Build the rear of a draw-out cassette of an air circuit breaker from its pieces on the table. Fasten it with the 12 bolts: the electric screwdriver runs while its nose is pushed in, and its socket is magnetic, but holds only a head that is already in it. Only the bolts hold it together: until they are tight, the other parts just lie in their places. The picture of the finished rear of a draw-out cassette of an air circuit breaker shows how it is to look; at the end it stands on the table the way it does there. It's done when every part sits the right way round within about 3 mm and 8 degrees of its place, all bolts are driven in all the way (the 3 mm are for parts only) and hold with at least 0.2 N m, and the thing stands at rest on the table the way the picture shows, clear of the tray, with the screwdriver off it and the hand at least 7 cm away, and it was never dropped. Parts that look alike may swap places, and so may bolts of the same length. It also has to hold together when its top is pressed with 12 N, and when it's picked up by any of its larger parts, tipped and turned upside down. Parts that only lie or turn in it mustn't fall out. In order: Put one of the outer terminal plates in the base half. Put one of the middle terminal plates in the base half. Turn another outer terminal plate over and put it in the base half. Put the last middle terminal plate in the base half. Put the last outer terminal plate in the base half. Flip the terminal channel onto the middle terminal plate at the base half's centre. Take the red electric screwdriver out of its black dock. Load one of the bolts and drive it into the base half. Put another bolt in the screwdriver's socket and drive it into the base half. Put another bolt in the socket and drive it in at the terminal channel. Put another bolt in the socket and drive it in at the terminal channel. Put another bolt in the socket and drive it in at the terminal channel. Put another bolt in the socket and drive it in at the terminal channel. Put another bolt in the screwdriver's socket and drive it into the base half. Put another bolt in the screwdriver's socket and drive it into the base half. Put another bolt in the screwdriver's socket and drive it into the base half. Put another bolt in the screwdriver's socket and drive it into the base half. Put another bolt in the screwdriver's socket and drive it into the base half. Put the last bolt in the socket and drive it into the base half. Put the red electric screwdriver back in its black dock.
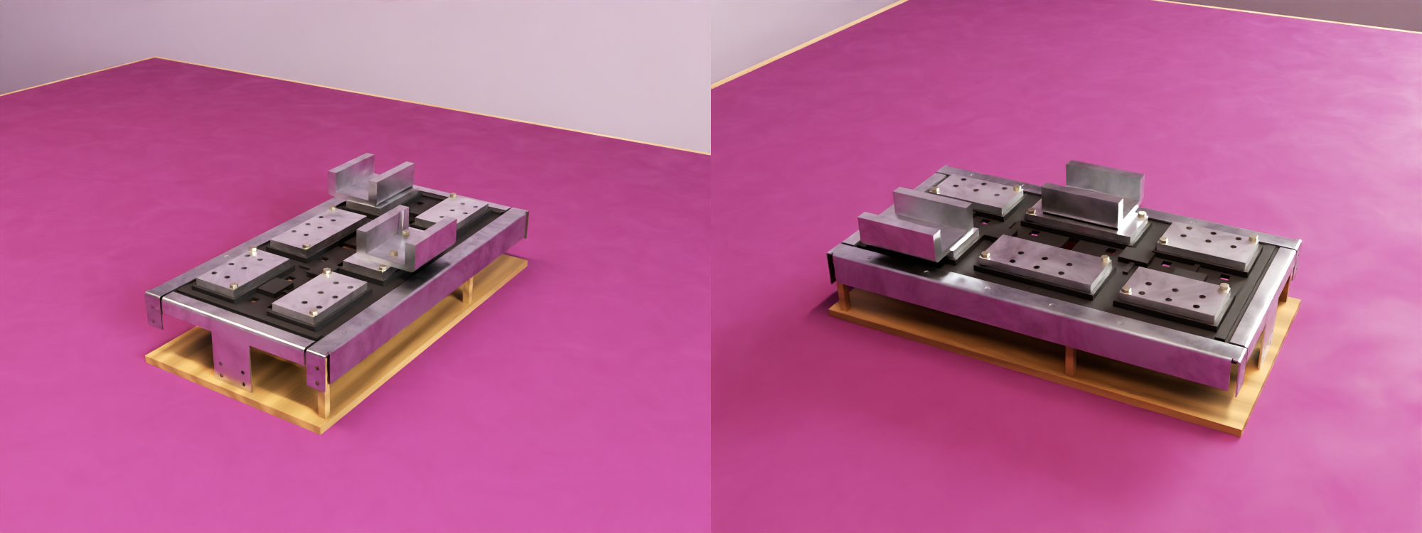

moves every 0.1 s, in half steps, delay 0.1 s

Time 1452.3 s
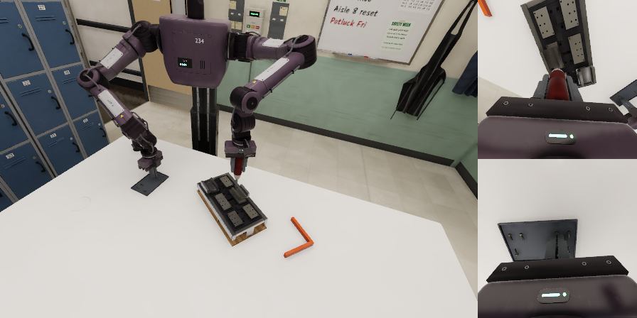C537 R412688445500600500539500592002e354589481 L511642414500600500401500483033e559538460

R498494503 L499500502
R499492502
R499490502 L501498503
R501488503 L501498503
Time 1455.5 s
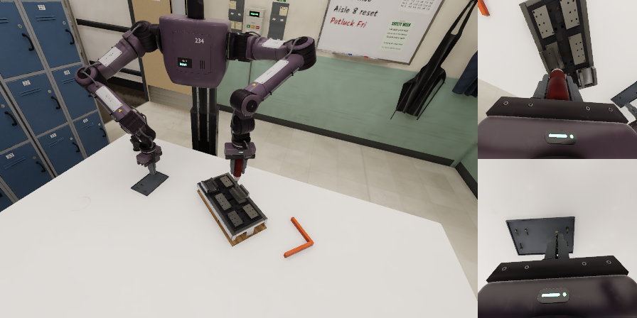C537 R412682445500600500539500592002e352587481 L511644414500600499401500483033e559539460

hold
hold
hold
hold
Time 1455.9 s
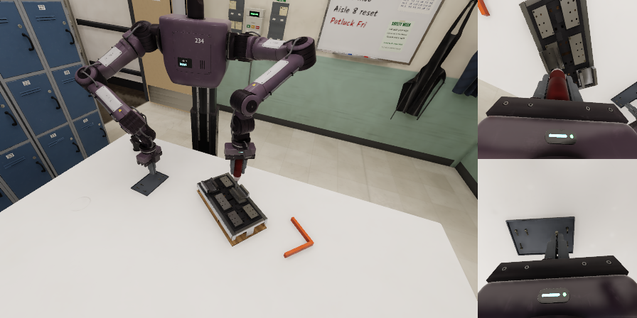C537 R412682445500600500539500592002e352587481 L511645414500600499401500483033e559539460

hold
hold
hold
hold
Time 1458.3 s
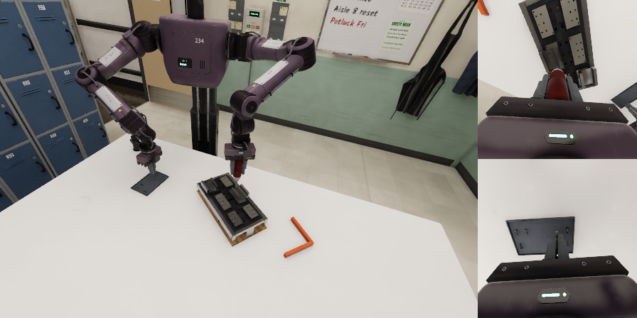C537 R412682445500600500539500592002e352587481 L511645414500600499401500483033e559539459

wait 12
R506498499498492496500 L501500503
R511496495493480493500 L500492500
R516494491489466488500 L500486500
R523492487484456484500 L500478500
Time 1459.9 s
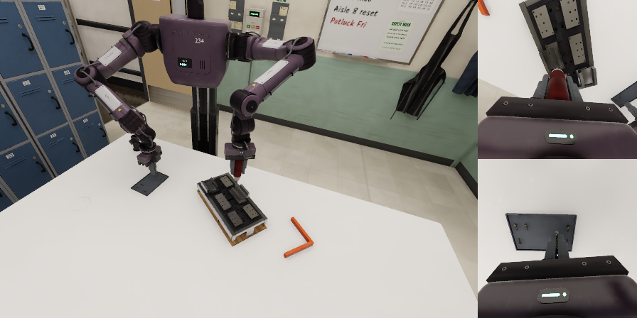C537 R414682444504600497529502596002e351587481 L511645414500600500401500483033e558539459

R527488485478446483500 L499462502
R530488484474440482500 L498456506
R531488483469438481500 L485456504500512500500
R532486481465436484500e478482514 L463462504500526500500
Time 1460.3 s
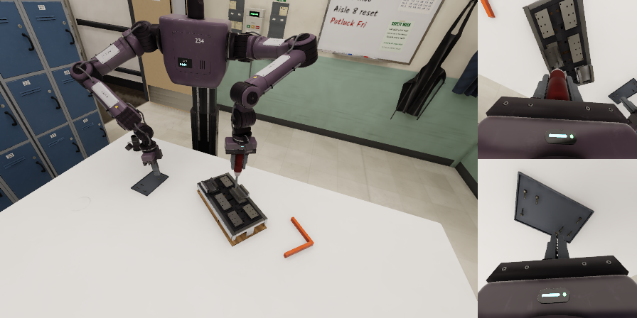C537 R420680440520597485488517598002e346584485 L511637414500600499401500485033e560537461

R530486481463438487500 L444472503500540500500e461476476
R530486481459440489500 L432484504500550500500
R531486483455440491500 L425490507500556500500
R531486483452442492500 L424494509500556500500
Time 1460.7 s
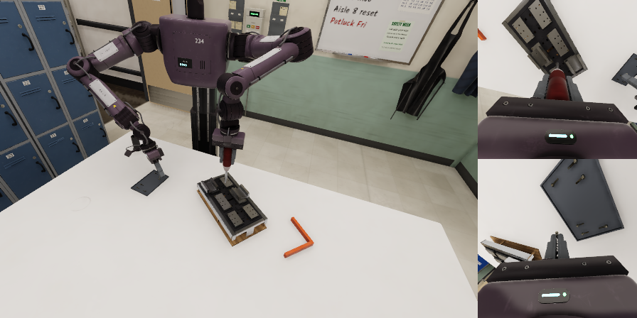C537 R427677436539588473448546573002e342581489 L498632414500600500402500518033e553532457

R532484481450446495500 L425494507500556500500
R532484481446448497500 L426492505499556502500
R531484483445450499500 L426492505499556502500
R531484483444454500500 L428492506500556500500e431486477
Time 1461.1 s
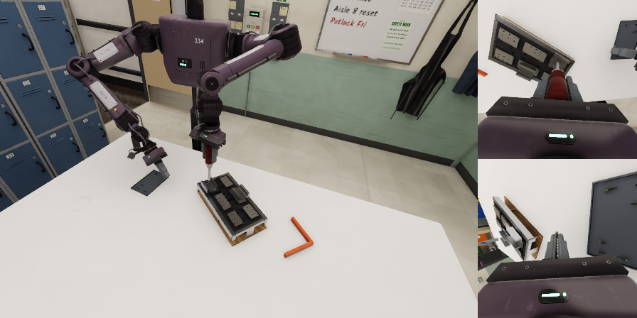C537 R435674431556573461429567523002e341581491 L481631415500600500419500558033e541530451

R531484483440458503500 L431492506500554500500
R530482484437460503500 L433494505499552502500
R532482485436462505500e517516485 L442496507499544502500
R533482484435466506500 L455494506499534502500
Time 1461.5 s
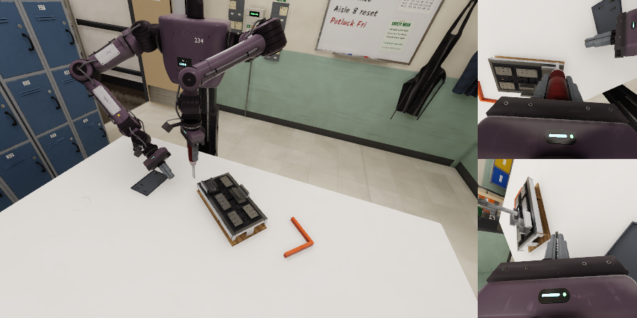C537 R441670427569554452429563469002e342584490 L465631416499600500449500586033e527527447

R533482484432470507500 L471494504500524500500
R530482484431474509500 L481494504500516500500
R529482486434480508500 L491496503500508500500
R529484486437484508500
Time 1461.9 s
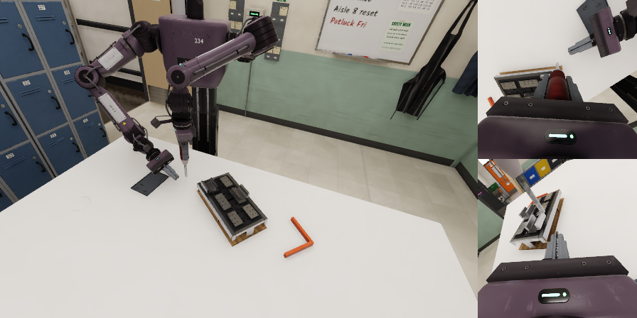C537 R448666422578532446437531428002e348588487 L458630417499600500465500594033e520527446

R533488484449488507500
R536488479465494505500
R532492481481498504500
R522498486
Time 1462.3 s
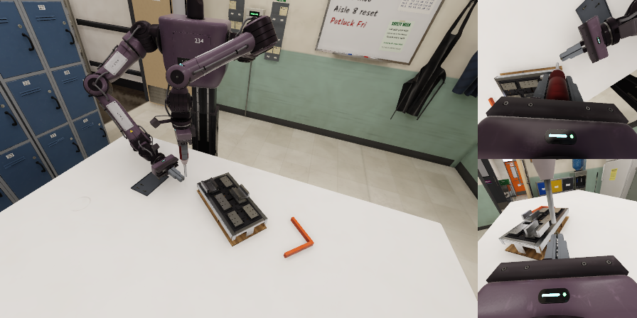C537 R454664419581517444443503418002e356595485 L458630417500600500465500594033e519527446

R512498493
hold
hold
hold
hold
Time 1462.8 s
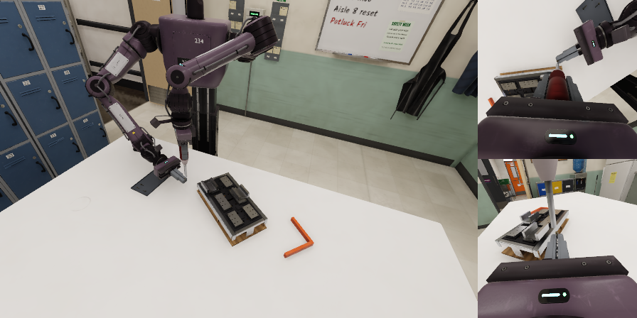C537 R457664416581517443443500418002e358596483 L458630417500600500465500594033e520527446

R502500501
hold
hold
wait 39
L497500501
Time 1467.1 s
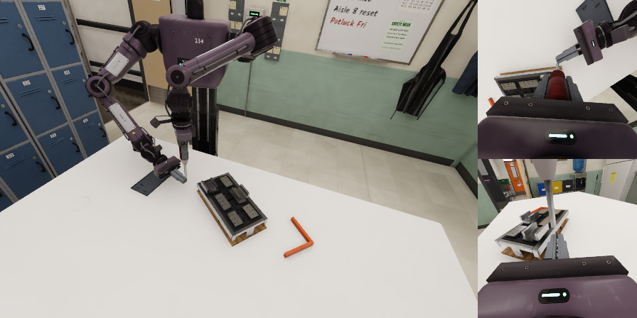C537 R457664416581517443443500418002e358596483 L458630417500600500465500594033e520527446

L494504501
R501496503 L494508501
L497506501
L502504501
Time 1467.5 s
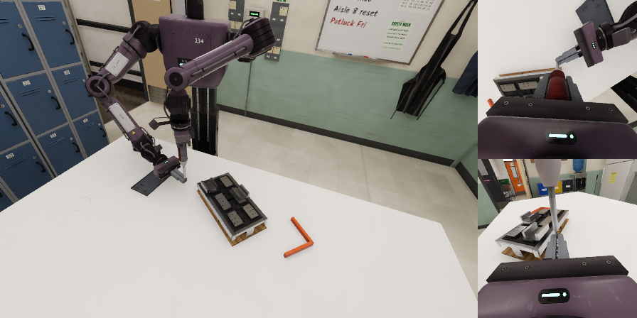C537 R457664416581517443443500418002e358596483 L457632416500600500465500594033e518528445

L502502501
L502500501
L502500501498496499500
L502500501497480501500
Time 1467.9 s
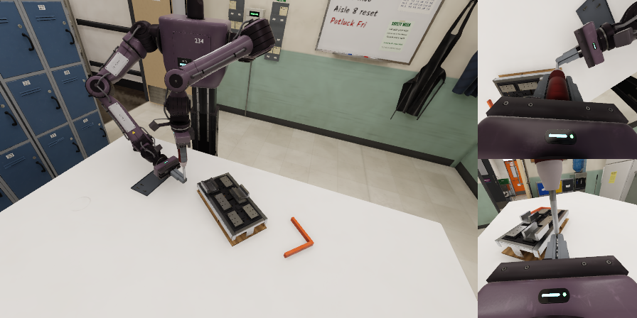C537 R457664416581517443443500418002e358596483 L457633416499600500464500593033e518528445

L503498502497462501500
L503498502500452500500
R501500503 L503498502500448500500
L502498504498446499500
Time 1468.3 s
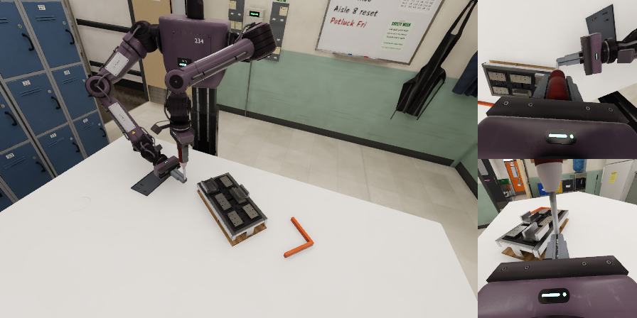C537 R457664416581517443443500418002e358596483 L457633416499600500443500582033e519531445

L501496506498446499500e498510496
L499496504500448500500
L499496502500448500500
L499498502500446500500
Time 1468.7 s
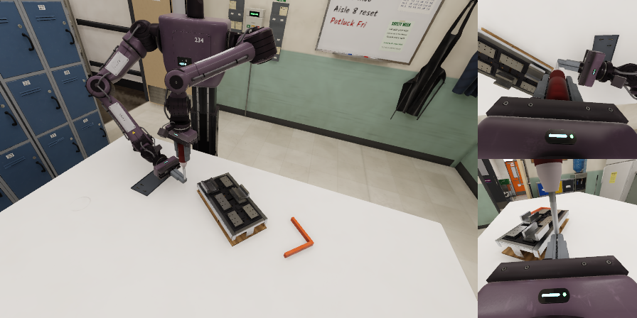C537 R457664416581517444443500418001e358596483 L457633417500600499412500547033e520533444

L500496500500446500500
L502496501500442500500
L503496499499438502500
L503496502499434502500e497500501
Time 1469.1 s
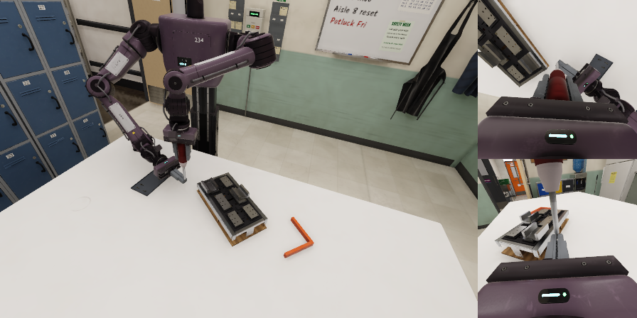C537 R457664416581517443443501418001e358596483 L457633416500600500400500504033e521537443

L503496502500430500500e492492502
Re506498492 L501496503498428499500
L501496503498430499500e494500498
L503498502500432500500e493496500
